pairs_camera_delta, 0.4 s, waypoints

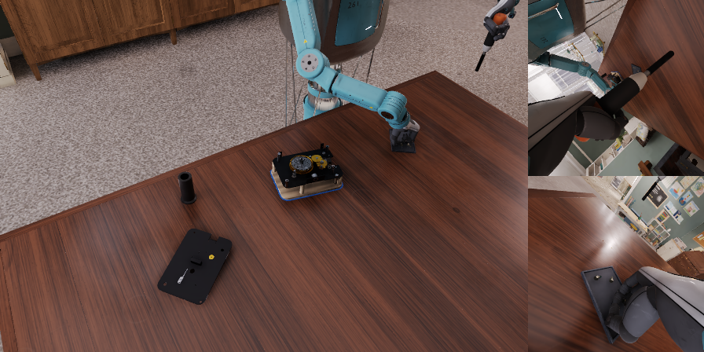R 466 -104 1413, -5 71 71, 94 -22 28, 0, tips 18 38 106, 20 52 108, 6 43 66. L 781 -453 1338, 14 87 -48, 98 -20 -8, 0, tips 36 -64 103, 20 -34 74, 5 -34 73. Base. Camera 1698, 0 -70 -72

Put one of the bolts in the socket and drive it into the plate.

R: position x=+0 y=-1 z=-1 thumb thumb_x=+0 thumb_y=+4 thumb_z=-2 index index_x=+0 index_y=-5 index_z=-3 middle middle_x=+0 middle_y=+1 middle_z=-3 | L: position x=-2 y=+0 z=-1 rotation rx=+0.3 ry=+0.0 rz=+0.0 thumb thumb_x=-3 thumb_y=-11 thumb_z=-7 index index_x=+1 index_y=-10 index_z=-23 middle middle_x=+1 middle_y=-8 middle_z=-22 | base forward=+0 left=+0 turn_left=+0.0
